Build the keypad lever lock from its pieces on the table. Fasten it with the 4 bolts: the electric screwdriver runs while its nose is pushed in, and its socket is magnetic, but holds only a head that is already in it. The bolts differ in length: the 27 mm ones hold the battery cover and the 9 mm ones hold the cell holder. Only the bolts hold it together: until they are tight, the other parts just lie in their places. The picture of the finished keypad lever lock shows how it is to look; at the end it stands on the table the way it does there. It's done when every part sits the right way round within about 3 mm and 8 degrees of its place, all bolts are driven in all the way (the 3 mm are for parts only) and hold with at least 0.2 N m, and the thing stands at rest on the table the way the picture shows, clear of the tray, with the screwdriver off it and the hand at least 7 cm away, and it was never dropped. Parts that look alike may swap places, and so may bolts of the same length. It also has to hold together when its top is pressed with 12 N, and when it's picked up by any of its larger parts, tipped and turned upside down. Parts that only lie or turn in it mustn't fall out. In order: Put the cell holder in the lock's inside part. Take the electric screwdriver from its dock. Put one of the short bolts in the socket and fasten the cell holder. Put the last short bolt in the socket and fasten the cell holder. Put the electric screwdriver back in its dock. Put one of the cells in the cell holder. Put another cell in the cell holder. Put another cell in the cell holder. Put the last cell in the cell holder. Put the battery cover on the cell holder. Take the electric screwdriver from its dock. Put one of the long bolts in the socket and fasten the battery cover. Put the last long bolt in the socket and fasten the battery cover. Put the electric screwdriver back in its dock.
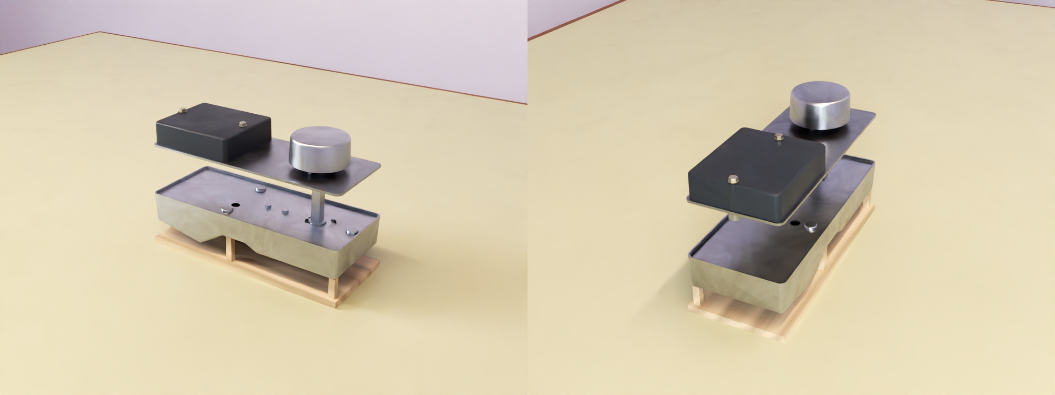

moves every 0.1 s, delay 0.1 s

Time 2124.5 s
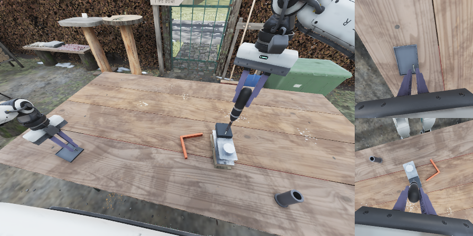C547 R552573335501600499417501555033e600528279 L365643329520598493534500594014e365550265 E509547

R502500500
R501499501
R499499502
R498499501
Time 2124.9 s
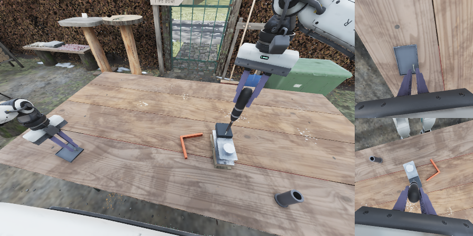C547 R552574335501600499417501555033e600528279 L364643329520598493534500594014e365550265 E509547

R499499499
R500500498
hold
hold
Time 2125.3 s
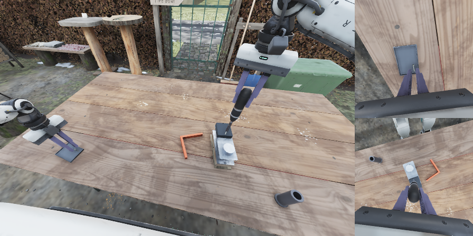C547 R552574335501600499417501555033e600528279 L365643329520598493534500594014e365550265 E509547

R500499500
R500500500
hold
R500500500
hold
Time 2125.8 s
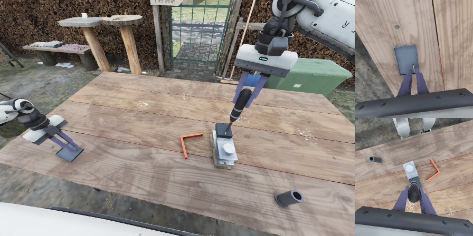C547 R552575335501600499417501555033e600528279 L364643329520598493534500594014e365550265 E509547

hold
hold
Re498511503
hold
hold
